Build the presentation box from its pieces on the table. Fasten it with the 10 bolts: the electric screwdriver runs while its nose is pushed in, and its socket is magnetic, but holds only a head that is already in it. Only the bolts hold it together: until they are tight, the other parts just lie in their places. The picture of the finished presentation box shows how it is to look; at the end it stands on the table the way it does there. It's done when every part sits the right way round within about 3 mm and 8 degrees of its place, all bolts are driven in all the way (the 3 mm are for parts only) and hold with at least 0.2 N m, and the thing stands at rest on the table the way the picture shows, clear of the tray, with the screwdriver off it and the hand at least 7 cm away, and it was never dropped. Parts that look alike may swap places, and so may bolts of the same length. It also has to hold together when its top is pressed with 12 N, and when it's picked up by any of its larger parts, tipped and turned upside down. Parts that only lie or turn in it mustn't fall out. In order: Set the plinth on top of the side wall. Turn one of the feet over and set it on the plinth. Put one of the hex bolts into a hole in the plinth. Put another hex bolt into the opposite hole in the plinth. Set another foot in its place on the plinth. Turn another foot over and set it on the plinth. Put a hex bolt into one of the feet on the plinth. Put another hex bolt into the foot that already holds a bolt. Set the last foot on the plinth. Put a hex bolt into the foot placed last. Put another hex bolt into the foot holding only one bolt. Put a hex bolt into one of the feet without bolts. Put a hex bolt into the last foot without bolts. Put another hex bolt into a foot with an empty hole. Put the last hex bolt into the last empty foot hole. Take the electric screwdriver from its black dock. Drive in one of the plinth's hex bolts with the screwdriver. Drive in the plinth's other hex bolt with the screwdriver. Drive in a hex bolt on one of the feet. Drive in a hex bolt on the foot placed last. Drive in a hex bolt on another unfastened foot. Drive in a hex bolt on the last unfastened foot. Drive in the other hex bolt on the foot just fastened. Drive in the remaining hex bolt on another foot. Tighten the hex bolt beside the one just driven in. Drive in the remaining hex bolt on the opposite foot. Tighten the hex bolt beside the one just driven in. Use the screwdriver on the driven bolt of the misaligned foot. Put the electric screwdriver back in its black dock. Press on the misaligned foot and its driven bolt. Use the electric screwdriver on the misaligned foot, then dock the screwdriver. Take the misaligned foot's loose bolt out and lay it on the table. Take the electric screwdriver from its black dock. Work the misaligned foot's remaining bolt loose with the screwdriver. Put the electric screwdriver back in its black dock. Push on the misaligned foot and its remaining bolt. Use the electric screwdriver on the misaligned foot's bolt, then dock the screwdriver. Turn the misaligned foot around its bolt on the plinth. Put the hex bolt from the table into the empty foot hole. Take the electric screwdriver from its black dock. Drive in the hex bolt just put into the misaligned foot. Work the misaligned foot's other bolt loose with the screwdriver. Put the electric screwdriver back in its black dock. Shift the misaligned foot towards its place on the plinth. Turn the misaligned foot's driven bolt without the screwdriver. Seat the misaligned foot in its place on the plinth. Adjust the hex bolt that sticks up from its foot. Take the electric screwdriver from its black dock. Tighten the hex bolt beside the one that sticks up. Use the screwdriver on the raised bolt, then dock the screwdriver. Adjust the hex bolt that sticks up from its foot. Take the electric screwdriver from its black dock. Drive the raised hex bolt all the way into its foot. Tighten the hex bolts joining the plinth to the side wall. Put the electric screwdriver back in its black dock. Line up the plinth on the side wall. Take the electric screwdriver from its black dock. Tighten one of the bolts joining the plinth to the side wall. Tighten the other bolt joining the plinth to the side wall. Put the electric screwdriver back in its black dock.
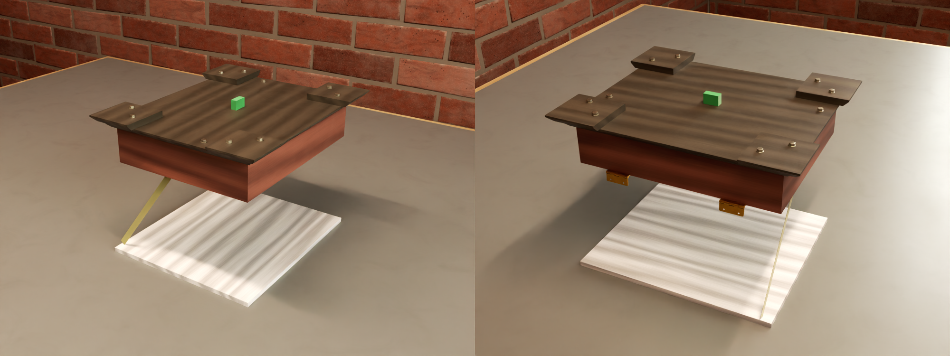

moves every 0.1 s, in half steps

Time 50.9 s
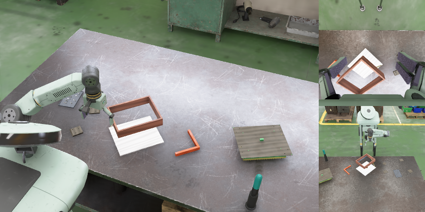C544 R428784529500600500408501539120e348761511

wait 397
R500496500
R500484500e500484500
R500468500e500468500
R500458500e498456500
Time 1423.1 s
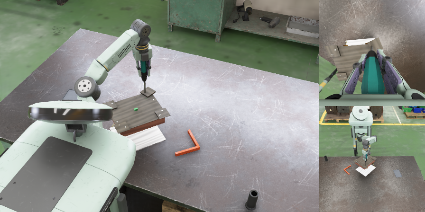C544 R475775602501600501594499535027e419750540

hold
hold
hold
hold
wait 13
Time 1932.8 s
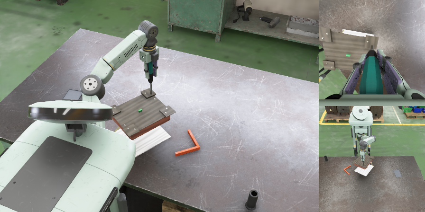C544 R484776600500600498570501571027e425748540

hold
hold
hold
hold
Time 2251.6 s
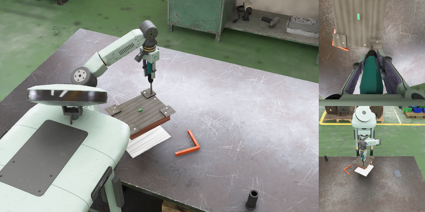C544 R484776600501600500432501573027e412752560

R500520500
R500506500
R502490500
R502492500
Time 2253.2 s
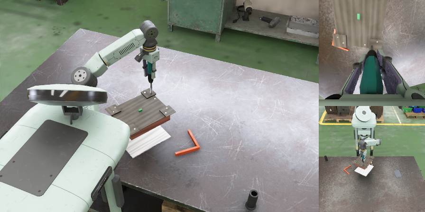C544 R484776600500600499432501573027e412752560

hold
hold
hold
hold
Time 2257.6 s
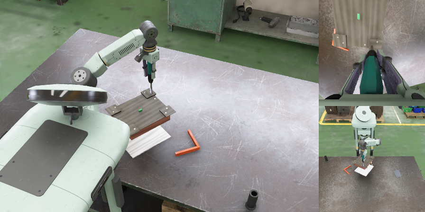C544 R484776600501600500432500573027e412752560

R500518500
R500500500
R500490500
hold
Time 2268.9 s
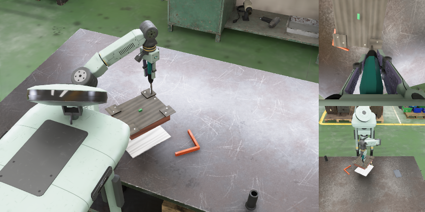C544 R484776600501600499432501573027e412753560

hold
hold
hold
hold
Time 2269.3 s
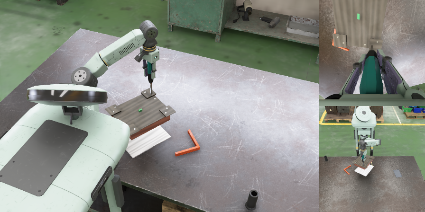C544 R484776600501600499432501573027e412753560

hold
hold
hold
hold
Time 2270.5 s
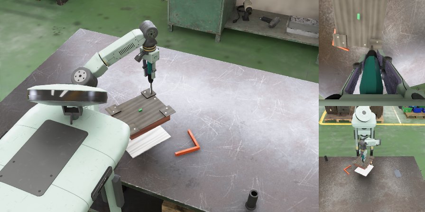C544 R484776600501600499432501573027e412753560

hold
R498504500
R498516500
R500520500
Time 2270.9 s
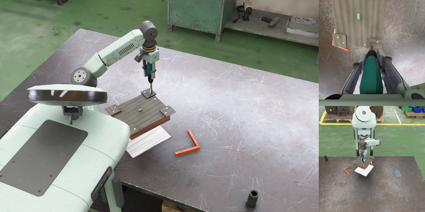C544 R484777600501600500432501573027e411753560

R500504500
R500490502
hold
R500500500
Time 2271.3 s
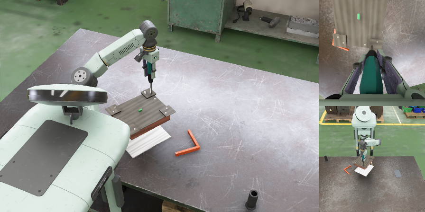C544 R484776600501600499432501573027e412753560

hold
R500504500
R500516500
R500520500
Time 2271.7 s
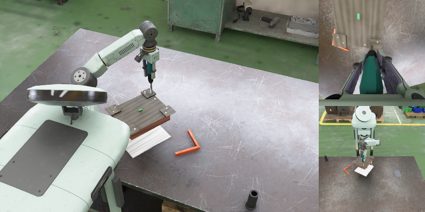C544 R484777600501600500432501573027e412753560

R500504500
R500490502
hold
R500500500
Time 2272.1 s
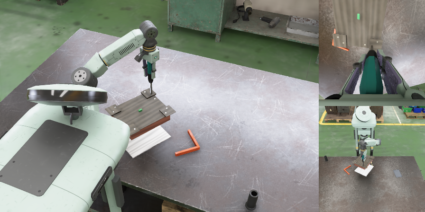C544 R484776600501600499432501573027e412753560

hold
hold
hold
hold
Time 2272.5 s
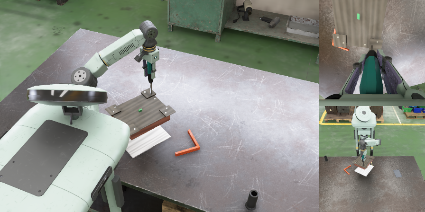C544 R484776600501600500432501573027e412753560

hold
hold
hold
hold
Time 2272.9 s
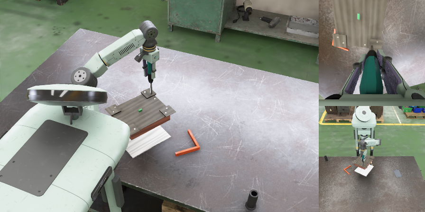C544 R484776600501600500432501573027e412753560

hold
hold
R500506500
R500518500
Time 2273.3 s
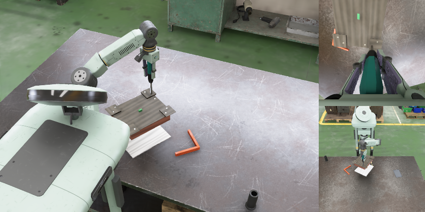C544 R484776600501600500432501573027e412753560

hold
R498498500
R500490500
hold
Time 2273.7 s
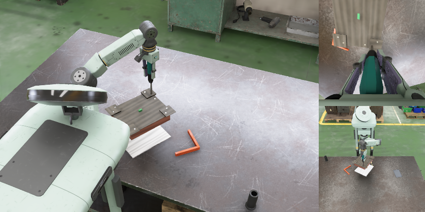C544 R484776600501600500432501573027e412753560

hold
hold
R500504500e497498496
R500516500
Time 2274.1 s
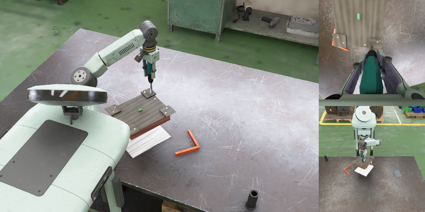C544 R484776600501600500432501573027e412753560

hold
R500498500
R500488500
R500494500
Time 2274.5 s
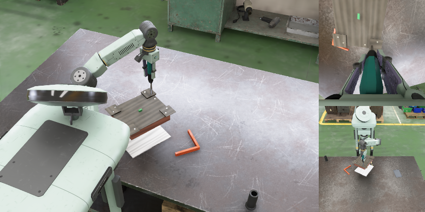C544 R484776600501600500432501573027e412752560

hold
R500498498
R500504498
R500516498
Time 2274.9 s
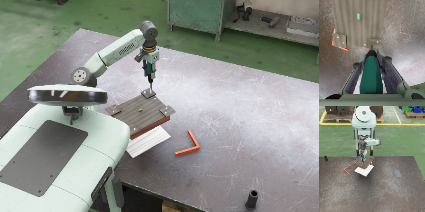C544 R484776600501600500432500573027e412752560

R500518500
R500500500
R500490502
hold
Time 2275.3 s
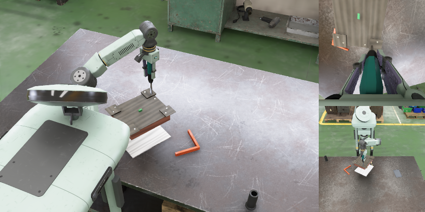C544 R484776600501600500432501573027e412752560

hold
hold
hold
hold
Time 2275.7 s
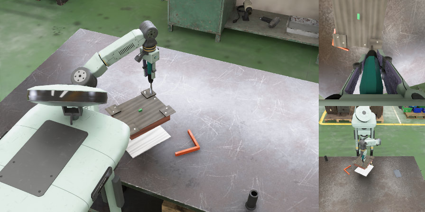C544 R484776600501600500432501573027e412753560

hold
hold
hold
hold
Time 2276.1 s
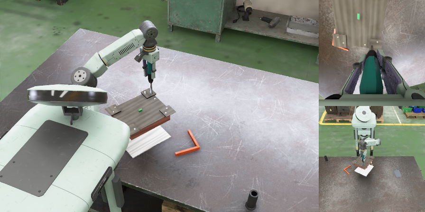C544 R484776600501600500432501573027e412753560

hold
R500500498
R500510498
R500522500
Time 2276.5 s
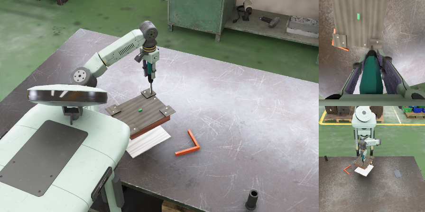C544 R484776600501600500432500573027e412753560

R500512502
R500492502
R500490500
R500498500
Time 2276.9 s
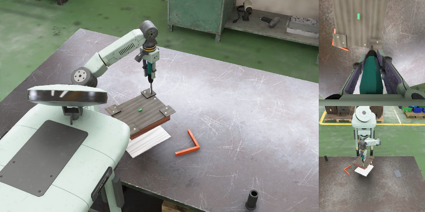C544 R484776600501600499432501573027e412753560

hold
R500500500
R500510500
R500520500
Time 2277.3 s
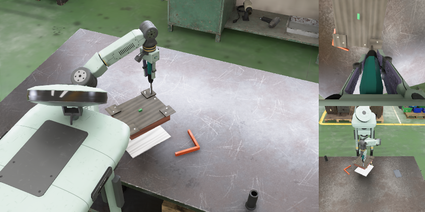C544 R484776600501600500432501573027e412753560

R500510500
R500492502
R500490500
R500498500
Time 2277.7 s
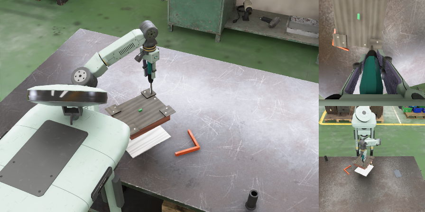C544 R484776600501600499432501573027e412753560

hold
hold
R500510500
R500520498
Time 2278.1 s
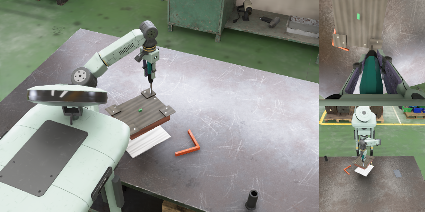C544 R484776600501600500432501573027e412753560

R500510500
R500492500
R500490500
R500498500
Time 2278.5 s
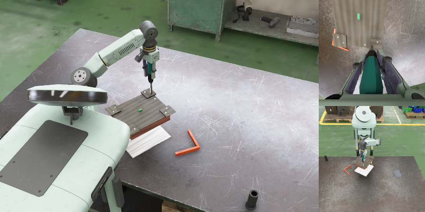C544 R484776600501600500432501573027e412753560

hold
hold
hold
hold
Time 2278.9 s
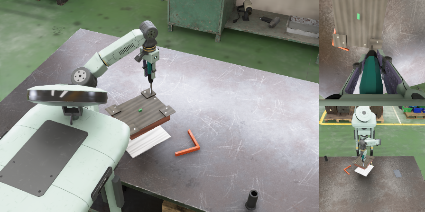C544 R484776600501600500432501573027e412753560

hold
hold
hold
hold
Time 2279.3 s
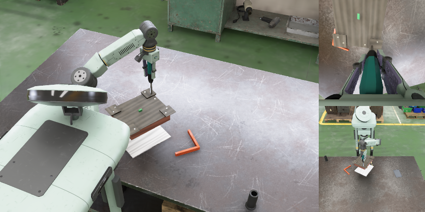C544 R484776600501600500432501573027e412753560

hold
hold
hold
hold
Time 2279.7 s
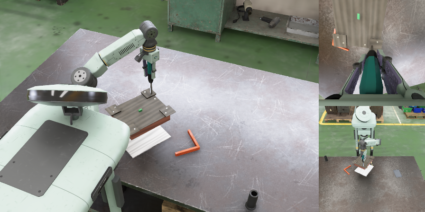C544 R484776600501600500432501573027e412753560

hold
hold
hold
hold
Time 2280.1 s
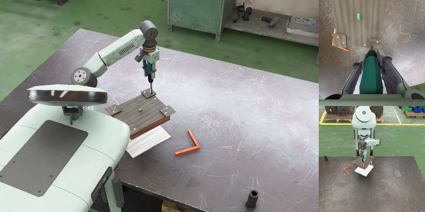C544 R484776600501600500432501573027e412753560

hold
hold
hold
hold
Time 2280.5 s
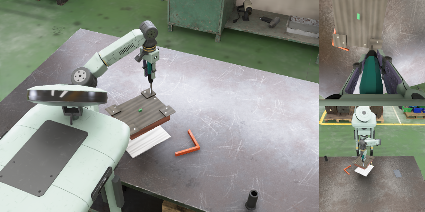C544 R484776600501600500432501573027e412753560

hold
hold
hold
hold
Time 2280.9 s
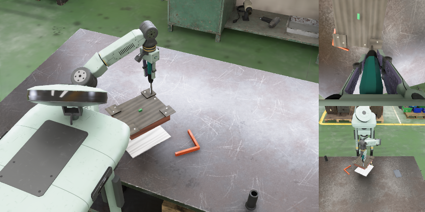C544 R484776600501600500432501573027e412753560

hold
hold
hold
hold
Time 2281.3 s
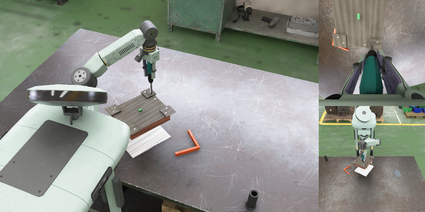C544 R484776600501600500432501573027e412753560

hold
hold
hold
hold
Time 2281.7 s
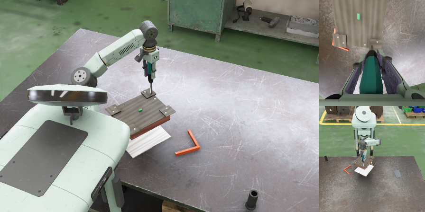C544 R484776600501600500432501573027e412753560

hold
hold
hold
hold
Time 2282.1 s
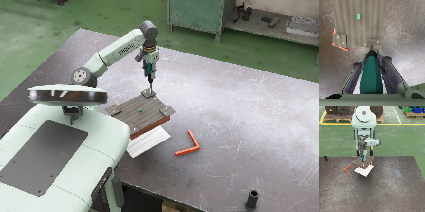C544 R484776600501600500432501573027e412753560

hold
hold
hold
hold
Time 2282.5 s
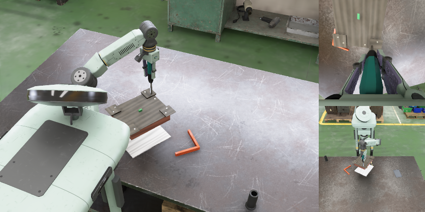C544 R484776600501600500432501573027e412753560

hold
hold
R500504500
R500516500
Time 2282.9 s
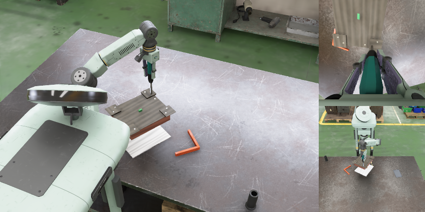C544 R484776600501600500432501573027e412753560

R500518500
R500502500
R500490500
hold
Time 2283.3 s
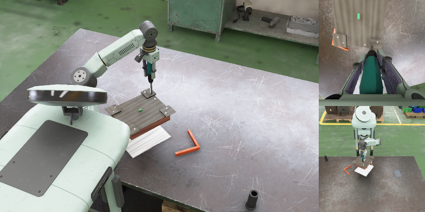C544 R484776600501600500432501573027e412753560

hold
hold
R500504500
R500516500
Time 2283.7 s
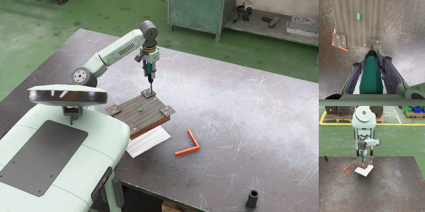C544 R484776600501600500432501573027e412753560

R500518500
R500502500
R500490502
hold
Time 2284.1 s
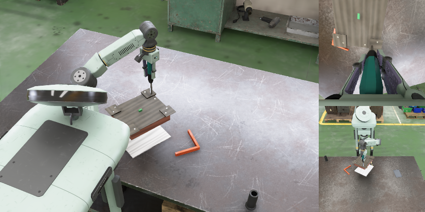C544 R484776600501600500432501573027e412753560

hold
hold
R500504498
R500516498
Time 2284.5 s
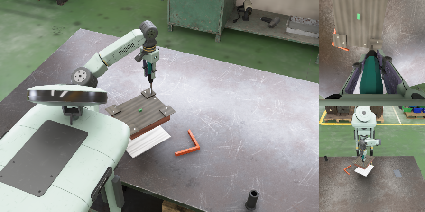C544 R484776600501600500432501573027e412753560

R500518500
R498502502
R500490500
hold
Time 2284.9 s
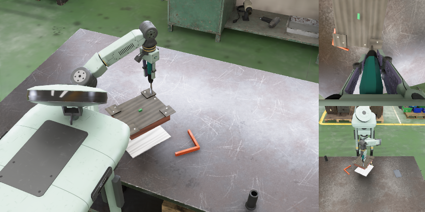C544 R484776600501600500432501573027e412753560

R500498500
hold
hold
hold
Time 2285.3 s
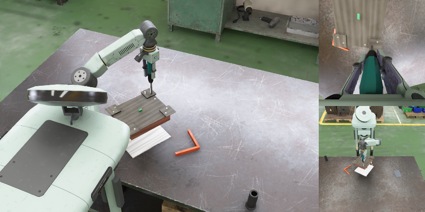C544 R484776600501600499432501573027e412753560

hold
hold
hold
hold
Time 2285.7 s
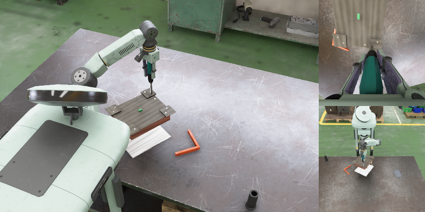C544 R484776600501600500432501573027e412753560

hold
hold
hold
R500508498
